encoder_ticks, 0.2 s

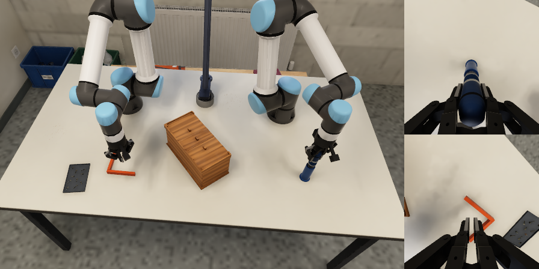R joints -4 0 122 122 90 -44, 502 -320 140, 0 1 -100, 63 -77 0, 8. L joints -31 -11 126 115 90 -11, 454 495 174, 0 0 -100, 34 -94 0, 34. Camera 1195 72 1197, -62 -5 -78, -8 100 0
1997,2048,3435,3433,3068,1549,8,1701,1928,3478,3357,3071,1926,34

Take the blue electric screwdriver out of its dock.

1934,2077,3431,3458,3071,1486,9,1701,1928,3477,3357,3071,1926,24
